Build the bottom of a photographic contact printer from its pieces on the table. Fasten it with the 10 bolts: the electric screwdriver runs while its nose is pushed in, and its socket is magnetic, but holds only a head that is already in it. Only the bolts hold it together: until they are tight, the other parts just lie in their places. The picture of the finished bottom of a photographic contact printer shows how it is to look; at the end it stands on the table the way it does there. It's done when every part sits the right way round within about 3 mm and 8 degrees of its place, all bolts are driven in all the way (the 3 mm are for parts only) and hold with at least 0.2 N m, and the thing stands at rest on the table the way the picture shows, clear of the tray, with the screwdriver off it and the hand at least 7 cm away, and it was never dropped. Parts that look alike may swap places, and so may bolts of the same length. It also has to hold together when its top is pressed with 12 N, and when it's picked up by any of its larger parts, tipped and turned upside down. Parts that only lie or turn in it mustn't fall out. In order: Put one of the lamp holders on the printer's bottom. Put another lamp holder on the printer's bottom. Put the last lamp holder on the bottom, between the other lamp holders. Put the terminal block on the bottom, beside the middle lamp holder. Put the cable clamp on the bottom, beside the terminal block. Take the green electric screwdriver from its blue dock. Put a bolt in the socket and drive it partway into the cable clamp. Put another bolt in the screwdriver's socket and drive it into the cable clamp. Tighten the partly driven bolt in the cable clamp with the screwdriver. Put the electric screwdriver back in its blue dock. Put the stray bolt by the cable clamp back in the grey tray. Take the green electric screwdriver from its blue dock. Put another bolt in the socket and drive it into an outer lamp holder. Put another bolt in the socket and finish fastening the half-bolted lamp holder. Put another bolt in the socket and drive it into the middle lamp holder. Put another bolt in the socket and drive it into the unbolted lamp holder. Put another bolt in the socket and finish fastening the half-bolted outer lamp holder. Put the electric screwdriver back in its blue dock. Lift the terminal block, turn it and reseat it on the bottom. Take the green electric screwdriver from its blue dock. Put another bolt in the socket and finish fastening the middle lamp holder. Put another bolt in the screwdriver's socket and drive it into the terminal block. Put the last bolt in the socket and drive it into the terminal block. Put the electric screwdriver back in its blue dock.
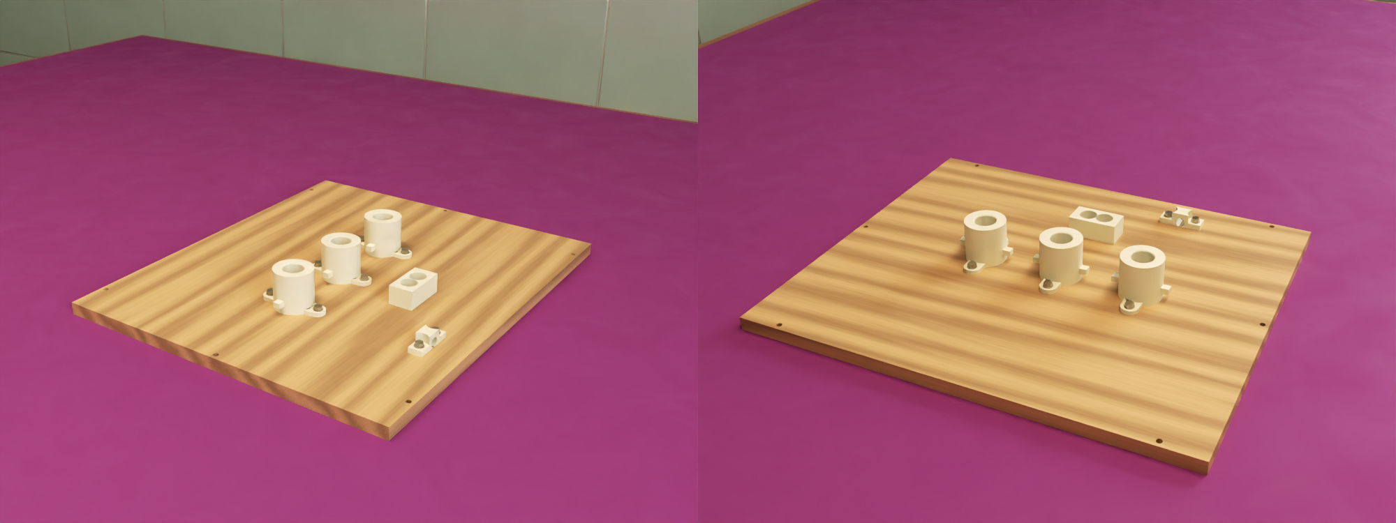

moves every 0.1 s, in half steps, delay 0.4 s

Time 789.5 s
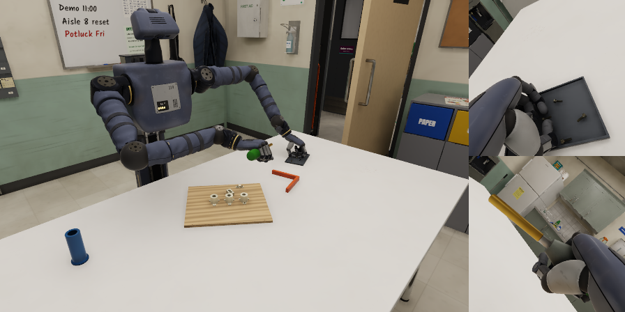C523 R531614489552580469580442485000t536563603i519535573m505533572r491528569l479528568e419592463 L582656592502598482404507527002t518465605i518440608m506457574r490460566l479461559e524555654

Ll500500497
Rm500510484 Li500502499m500500497r500500497
Lt500499501m500500497r500500497l500500498
Lm500500497l500499498
Li500501500m500500497r500499498
Lm500499498l500499498
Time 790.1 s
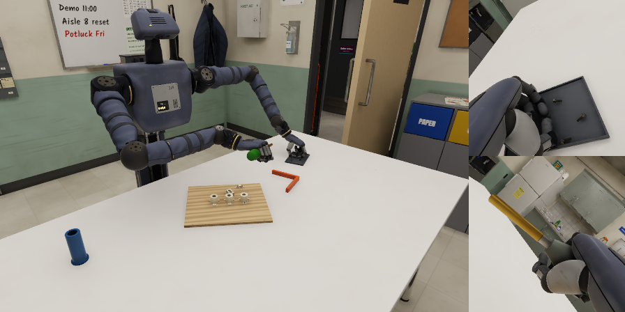C523 R531614489551580469580442485000t536563603i520535573m505533572r491528569l479528568e419592463 L582656592502598482404507527000t518463604i519443607m507457571r490460564l479461557e524555654

Lt500499500i500501500r500499499
Lt500499501r500499499
Li500501500
hold
Lt500500501
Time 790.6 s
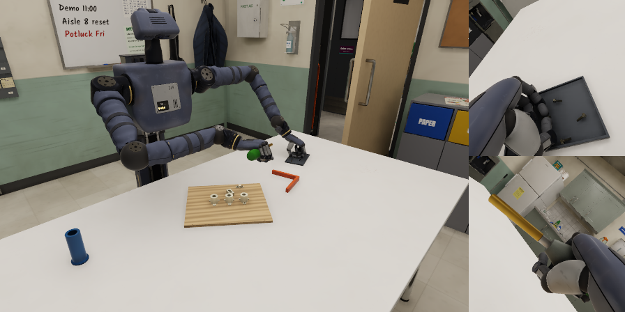C523 R531614489552580469580442485000t536563603i520535573m505533572r491528569l479528568e419592463 L582656592502598482404507527000t518462605i519444607m507456567r490459561l478460555e524555654

Li500501500
Lt500499501
hold
Rr498514481 Li500501500
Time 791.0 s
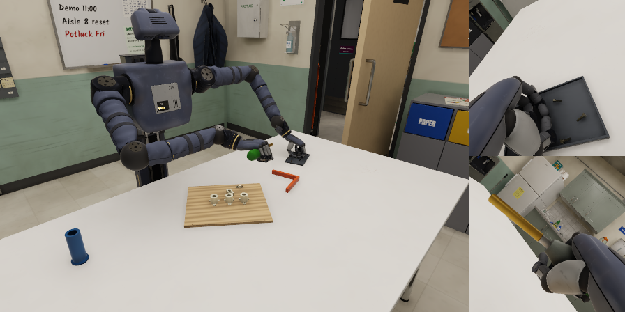C523 R531614489552580469580442485000t536563603i520535573m505533572r491528569l479528568e419592463 L582656592502598482404507527000t518461604i519445607m507456567r490459560l478459554e524555654

hold
hold
Rl498513478
hold
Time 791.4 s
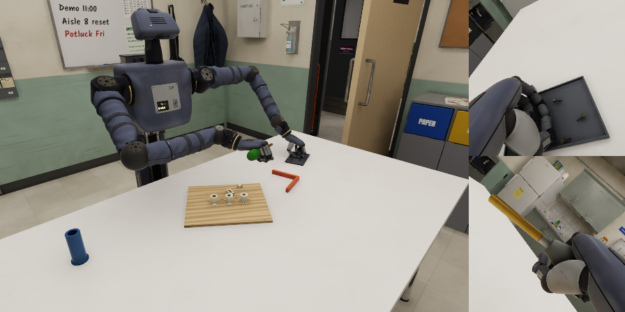C523 R531614489552580469580442485000t536563603i520535573m505533572r491528569l479528568e419592463 L582656592502598482404507527000t518460604i519446607m507456567r490459560l478459554e524555654

hold
hold
hold
hold
Rl499513478
hold
hold
hold
Rr498514482
hold
hold
hold
hold
Ri501511483
hold
hold
Ri502511483
hold
Rr499514482
hold
hold
hold
hold
Ri502511483
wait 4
L498502501
L498500501
L498494501500498500500i500502499
L494486501t499499500
L481478498500490500500
L465476493500480500500
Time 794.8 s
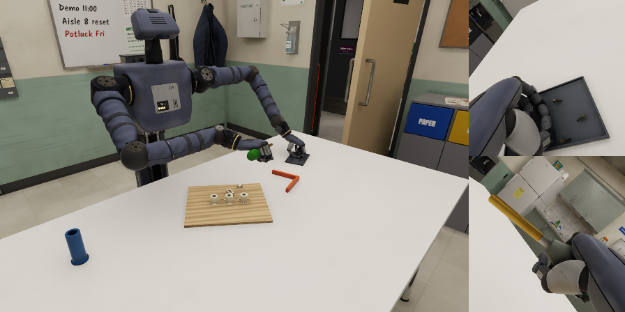C523 R531614489552580469580442485000t536563603i519535573m505533572r491528569l479528568e419592463 L582656592502598482404507527000t518460605i519446607m507456567r490459560l478459554e524555654

L444482488500466500500t500499500
L425492482500456500500
L409498477500446500500
L399502474500442500500
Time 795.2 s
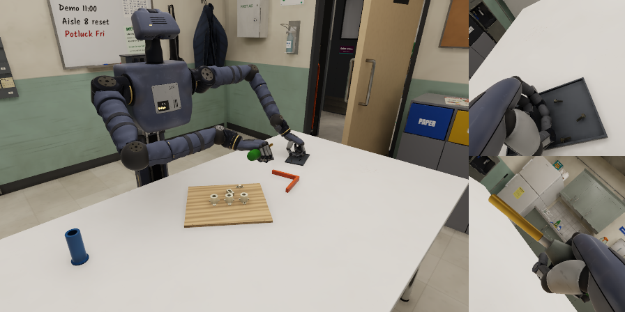C523 R531614489551580469580442485000t536563603i519535573m505533572r491528569l479528568e419592463 L581654592503598482403507524000t518460605i519446607m507456567r490459560l478459554e523553655

L396504477500442500500
Ri503511483 L401506479501444502500
L418512482501452502500t501499499
L438516485501464502500e520558456
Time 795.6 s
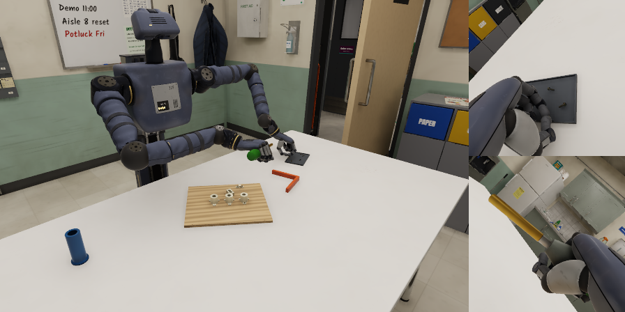C523 R531614489551580469580442485000t536563603i519535573m505533572r491528569l479528568e419592463 L566651589509598483401508493000t517460605i519446607m507456567r490459560l478459554e523554655

Ri502511483r498514481 L461518491501478502500
L480516492500488500500i500502500
L490516498
L497512499
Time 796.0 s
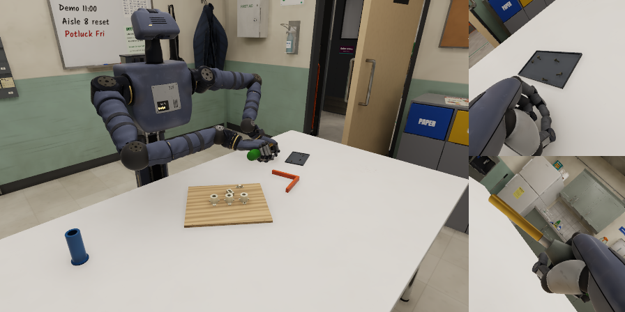C523 R531614489551580469580442485000t536563603i520535573m505533572r491528569l479528568e419592463 L547652584515598487411507455000t518460605i519446607m507456567r490459560l478459554e528567648

L500506500501500502500t500498499
hold
Lt500499500i500501500
Lt500501500i500499500
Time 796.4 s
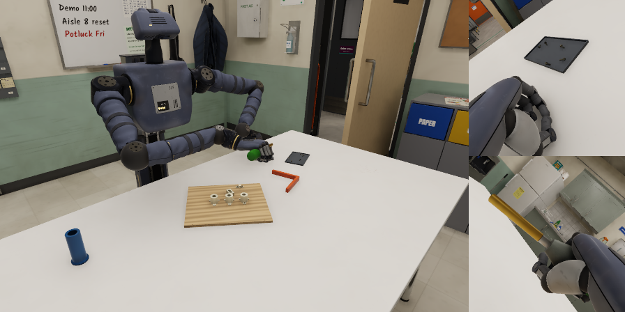C523 R531614489551580469580442485000t536563603i520534573m505533572r491528569l479528568e419592463 L541656583516598489417507445000t518460605i519447607m507456567r490459560l478459554e530573642

Lt500502500i500498500
Lt500504500i499496500
Lt500504500i499494500m500500502r500500502l500500502
Lt500504500m500499503
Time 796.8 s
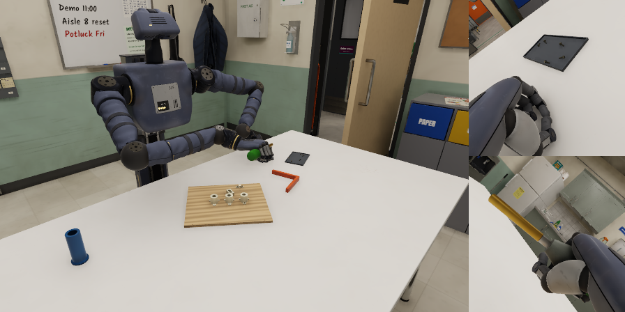C523 R531614489551580469580442485000t536563603i520534573m505533572r491528569l479528568e419592463 L541656583515598490417507445000t518460605i519447607m507456567r490459560l478459554e530574642

Lt500503501m500499503
Lm500500502r500500502l500500502
Lm500500502
Rm500509483 Lr500500502l500500502
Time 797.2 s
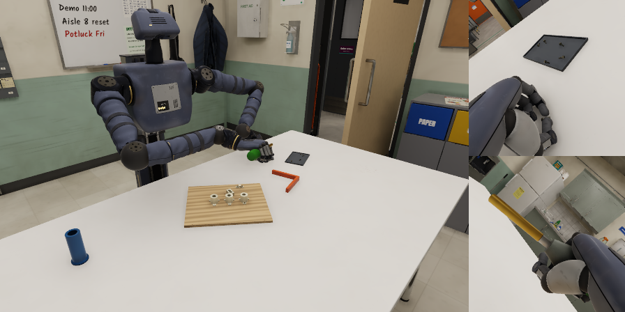C523 R531614489551580469580442485000t536563603i520534573m505533572r491528569l479528568e419592463 L541656583515598490417507445000t518463605i518443607m507456567r490459560l478459554e530574642

Rr498514482 Lm500500502r500500502
Lr500501502l501501502
Lt499501501
Lm499501501
hold
Rm500510484 Lm500501501
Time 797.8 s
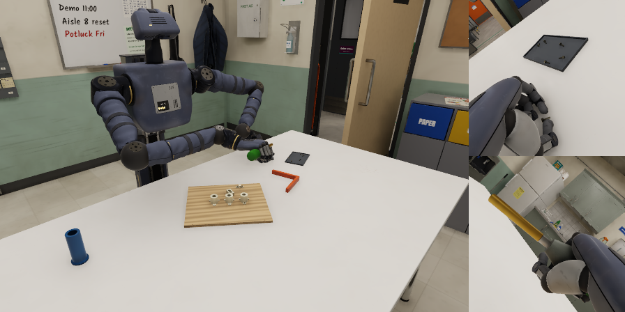C523 R531614489551580469580442485000t536563603i520534572m506533572r491528569l479528568e419592463 L541656583515598490417507445003t518466606i518440608m507455572r490459564l478460558e530574642

hold
L498498501
Rr499514482 L498492501
L503482501499504498500
L513470500499510498500
L526458498500522500500r500500501
L540450495500536500500
L554444492500548500500m500500501
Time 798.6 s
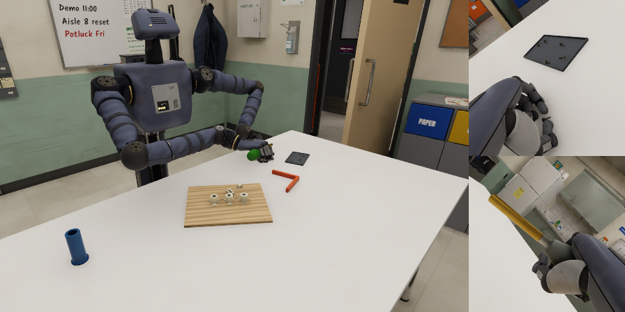C523 R531614489551580469580442485000t536563603i520534572m506533572r491528569l479528568e419592463 L541656583515598490417507445003t517466607i518440607m506457574r490460565l479461559e530573642

Ri501511483 L567442486500556500500
L571444485500562500500
L573444485500566500500
Ri502511483 L565448486497568499500
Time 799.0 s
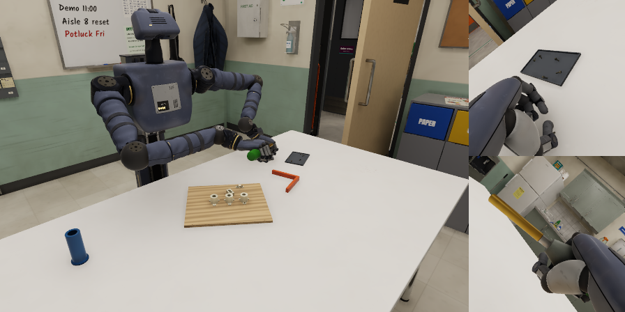C523 R531614489551580469580442485000t536563603i520534572m506533572r492528569l479528568e419592463 L546648582513598487409507459003t517467607i518440607m507457574r490460566l479461559e528565648

L554456488497568499500
L540468490497564499500
L523482492497556499500
L513492495500548500500
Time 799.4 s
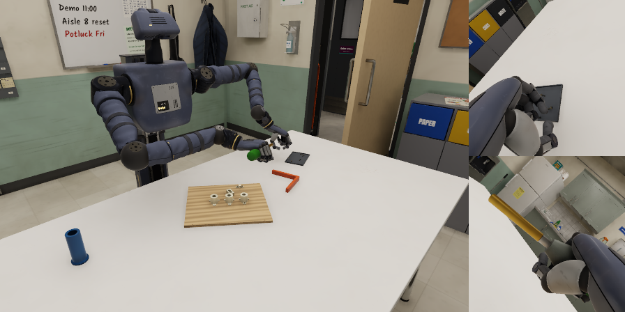C523 R531614489551580469580442485000t536563603i519535573m506533572r492528569l479528568e419592463 L561636579506599484400506502003t517467607i518440607m507457574r490460566l479461559e521550657

L507496496500542500500
Rr498514482 L504496498499534498500
L503498501499528498500
L502500499500526500500
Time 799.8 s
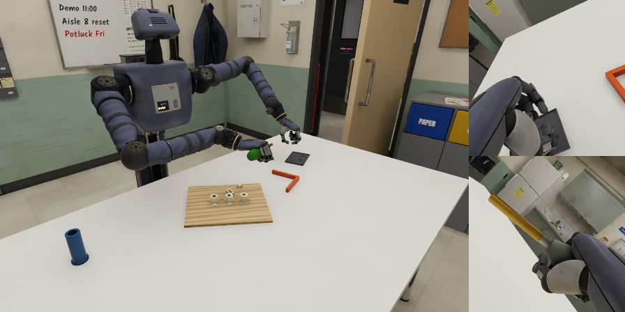C523 R531614489551580469580442485000t536563603i519535573m506533572r492528569l479528568e419592463 L569629576498598482412507547003t517467607i518440607m507457574r490460566l479461559e518543659

L502500499500526500500
L502500499500530500500
L502500499500538500500
L500500496500544500500
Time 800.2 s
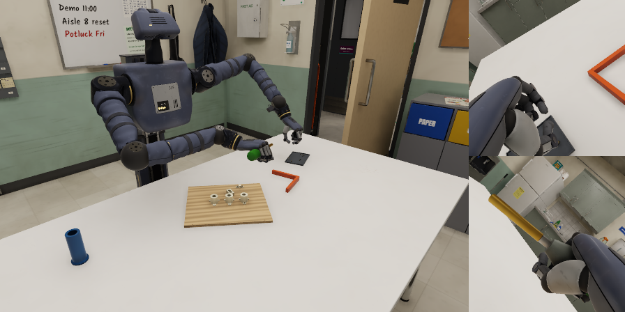C523 R531614489551580469580442485000t536563603i519535573m506533572r491528569l479528568e419592463 L570629576494598483427507568003t517467607i518440607m507457574r490460566l479461559e519540657

L497500495500550500500
L494502497500560500500
L486508498500566500500
L473516500500566500500
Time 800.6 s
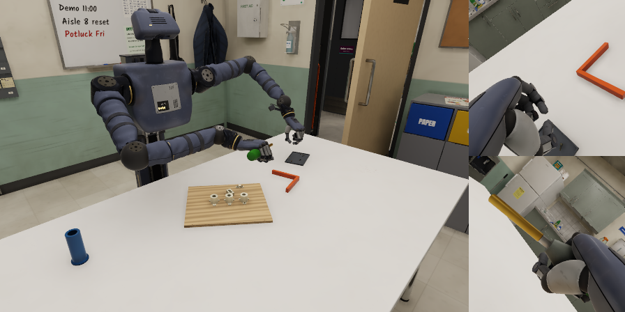C523 R531614489551580469580442485000t536563603i519535573m506533572r491528569l479528568e419592463 L571629576490598485444507583003t517467607i518440607m507457574r490460566l479461559e520544657

L458524506500566500500
L444528509500566500500
L436534511500566500500
L431538511500566500500
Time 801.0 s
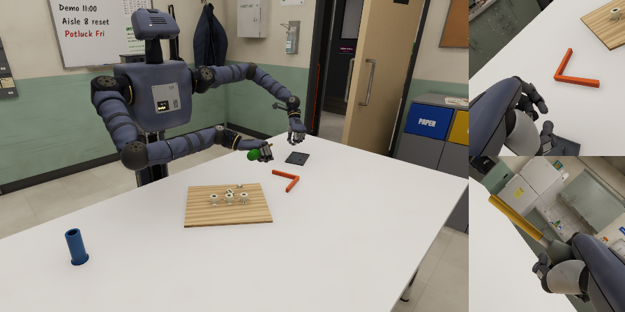C523 R531614489551580469580442485000t536563603i519535573m506533572r491528569l479528568e419592463 L569630575484598490483507598003t517467607i518440607m507457574r490460566l479461559e524553654

Ri503511483 L436538511500562500500
L445532511500554500500
L459524508500542500500
Ri502511483m500510485 L471516504503528501500
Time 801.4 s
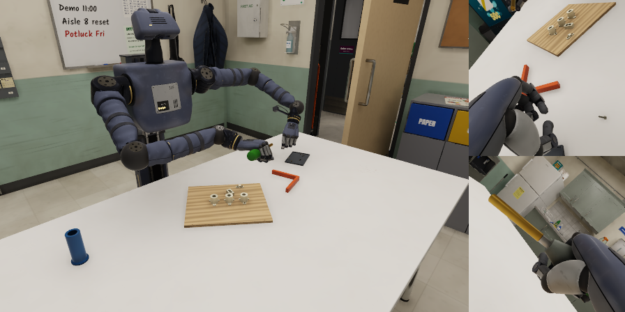C523 R531614489551580469580442485000t536563603i519535573m506533572r491528569l479528568e419592463 L558636577482598498531507595003t517467607i518440607m507457574r490460566l479461559e527559650

L483510502501516502500
L494504501500506500500
hold
L498498501
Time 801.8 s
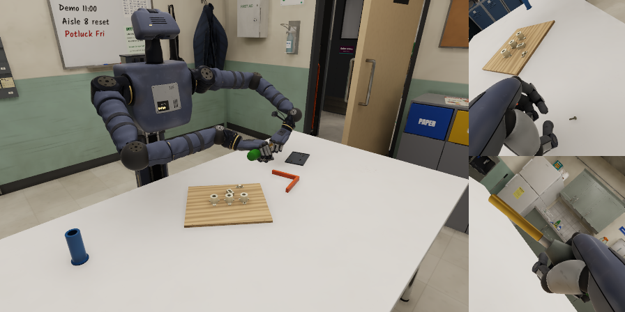C523 R531614489551580469580442485000t536563603i520534572m506533572r491528569l479528568e419592463 L547643580483598505565507575003t517467607i518440607m507457574r490460566l479461559e529564647

hold
hold
hold
Rm499510484
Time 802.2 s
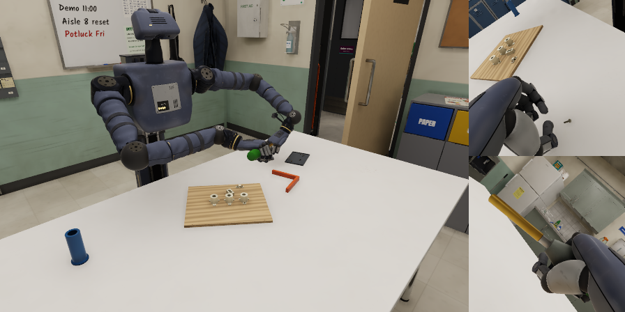C523 R531614489551580469580442485000t536563603i520535573m506533572r491528569l479528568e419592463 L545644580483598507570507571003t517467607i518440607m507457574r490460566l479461559e529565646

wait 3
Rm500510484
L495510503500502500500
Rr499514481 L490522507500504500500
L485538510500506500500
L483550511500506500500
L486548507
L492536506500504500500
L496522502
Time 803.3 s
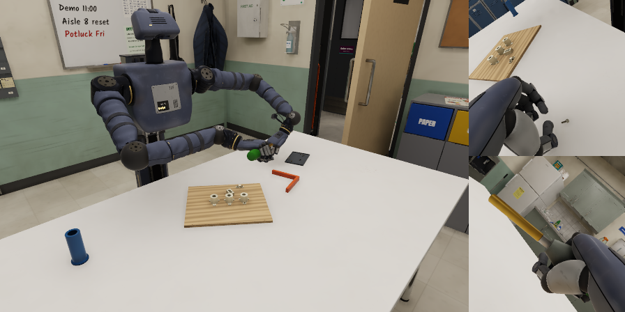C523 R531614489551580469580442485000t536563603i520535573m505533572r491528569l479528568e419592463 L544646580483598507571507570003t517467607i518440607m507457574r490460566l479461559e529566646

L498512501
hold
Rr498514481 Lt500498501i500502501
L497506499500500500500t500499500i500501499m500500499r500500499
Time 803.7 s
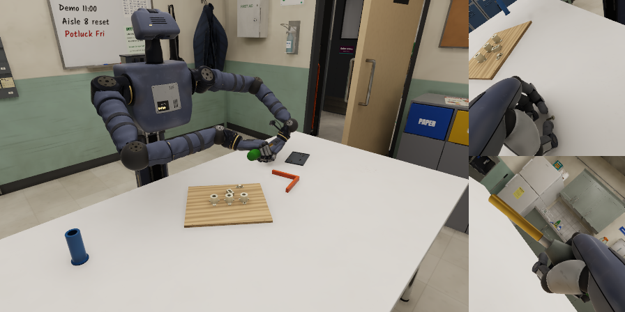C523 R531614489551580469580442485000t536563603i520535572m505533572r492528569l479528568e419592463 L541656582483598508574508567003t517467607i518440607m507457574r490460566l479461559e529570644

Lt500498500i500503499m500500497r500500497l500500498
Lt500498500
Rm500510484 Lm500500497r500500497l500500497
Lt500498500m500500497r500500497
Lt500499501i500501500m500500497r500500497l500500498
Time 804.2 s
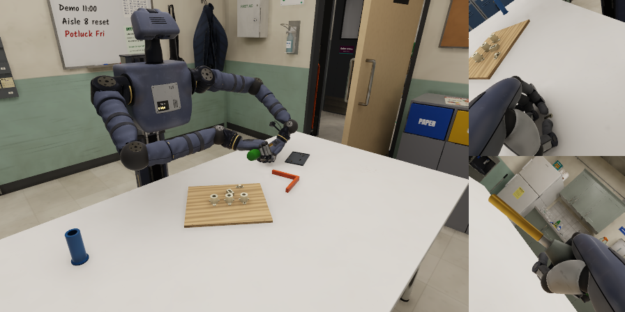C523 R531614489551580469580442485000t536563603i520534572m505533572r491528569l479528568e419592463 L541657582484598508574507567001t518465605i518441607m507457574r490460566l479461559e529570644

Lt500499501m500500497r500499498l500499498
Rr498514482 Lt500499501m500499498
Ri501511483 Lt500498501i500501500r499499499
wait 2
Ri502511483 Li500501500
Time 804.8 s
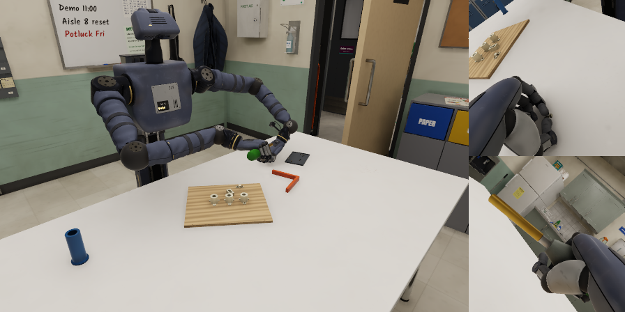C523 R531614489551580469580442485000t536563603i520534573m505533572r491528569l479528568e419592463 L541657582484598508574507567000t518463604i519444607m507456567r490459560l479460554e529570644

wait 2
Lt500499500
Li500501499
hold
Lt500499501
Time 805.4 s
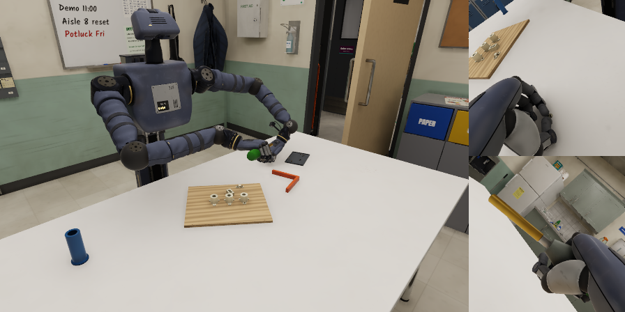C523 R531614489551580469580442485000t536563603i519535573m505533572r491528569l479528568e419592463 L541657582484598508574507567000t518462605i519445607m507456567r490459560l478459554e529570644

hold
Rr499514482
hold
hold
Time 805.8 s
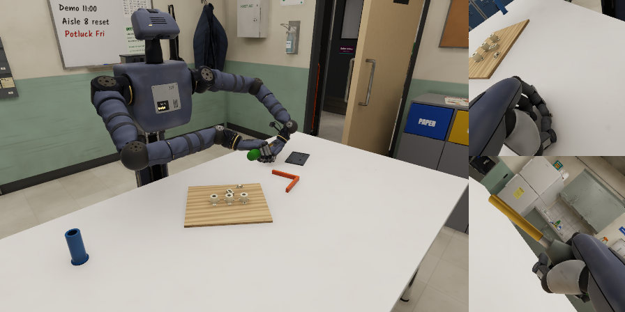C523 R531614489551580469580442485000t536563603i519535573m505533572r491528569l479528568e419592463 L541657582484598508574507567000t518461604i519446606m507456567r490459560l478459554e529570644

Ri502511483
hold
hold
hold
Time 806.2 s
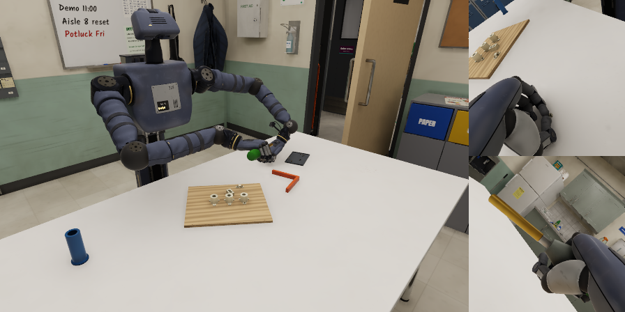C523 R531614489551580469580442485000t536563603i519535573m505533572r491528569l479528568e419592463 L541657582484598508574507567000t518460604i519446606m507456567r490459560l478459554e529570644

L498502501
hold
hold
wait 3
Li500501500
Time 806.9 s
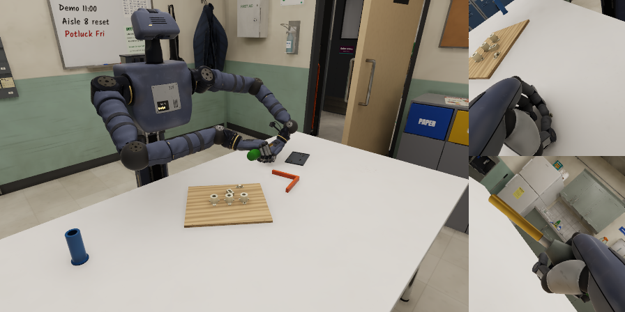C523 R531614489551580469580442485000t536563603i519535573m505533572r491528569l479528568e419592463 L541657582484598508574507567000t518460604i519446606m507456567r490459560l478459554e529570644

Ri503511483
hold
Lt500499501
Ri502511483 Lm500500499
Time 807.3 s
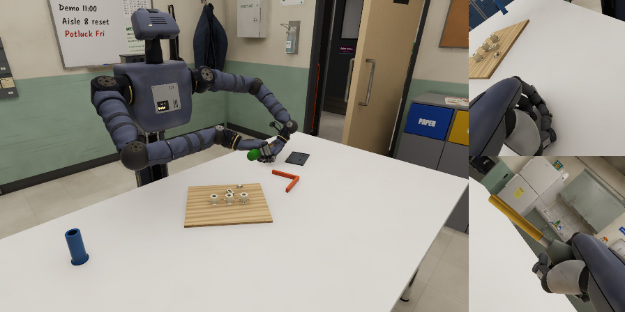C523 R531614489551580469580442485000t536563603i519535573m505533572r491528569l479528568e419592463 L541657582484598508574507567000t518460604i519446606m507456567r490459560l478459554e529570644

Li500501500r500500499l500500499
hold
Rr498514481 Lt500499500
hold
Lr500499500
hold
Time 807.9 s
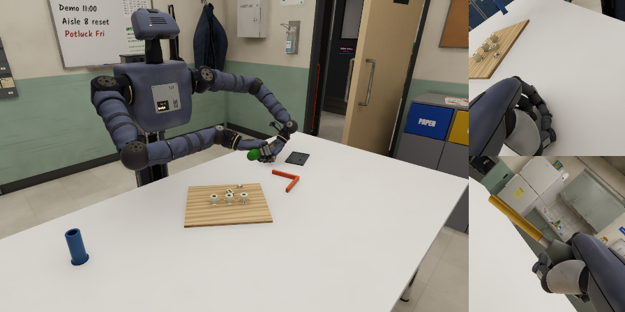C523 R531614489551580469580442485000t536563603i520535572m505533572r492528569l479528568e419592463 L541657582484598508574507567000t518460605i519446607m507456566r490459560l478459554e529570644

hold
hold
hold
hold
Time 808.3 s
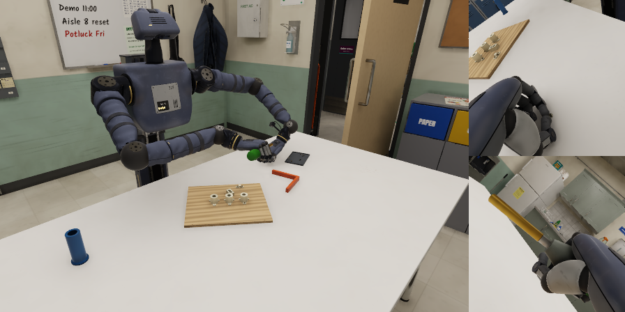C523 R531614489551580469580442485000t536563603i520535572m505533572r491528569l479528568e419592463 L541657582484598508574507567000t518460604i519446607m507456566r490458559l478459553e529570644

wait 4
L497500499
L497498499
L498494501i500502499
L500486500502496499500
Rr498514482 L500478496504492500500
L499472489509484500500t500498500
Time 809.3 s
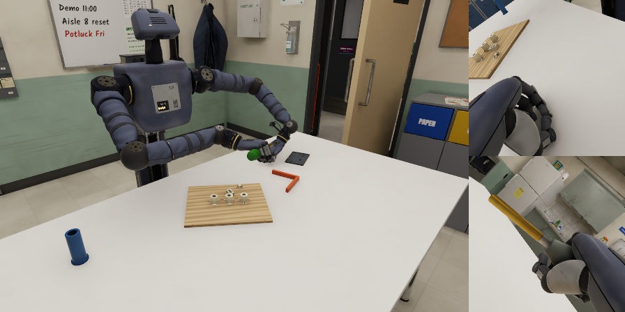C523 R531614489551580469580442485000t536563603i520535572m505533572r491528569l479528568e419592463 L541657582484598508574507567000t518460605i519446607m507456566r490458559l478459553e529570644

L498470483515474499500
L499472476521462498500
L500474469525454501500t500498499
L501476463525448501500
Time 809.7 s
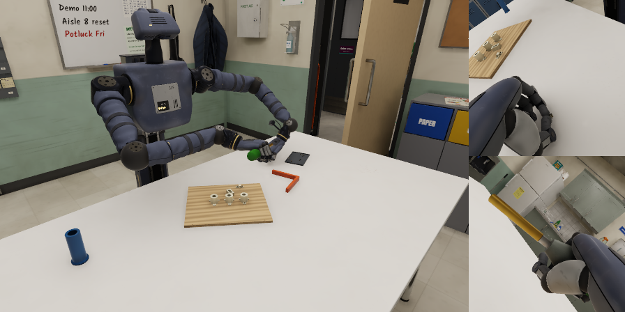C523 R531614489551580469580442485000t536563603i520535572m505533572r491528569l479528568e419592463 L541654582483598509572506569000t518460605i519446607m507456566r490458559l478459553e529569645

L504476460522442500500
L502476456521438501500
L503474453514438502500
Ri501511483r499514482 L504474451509438504500
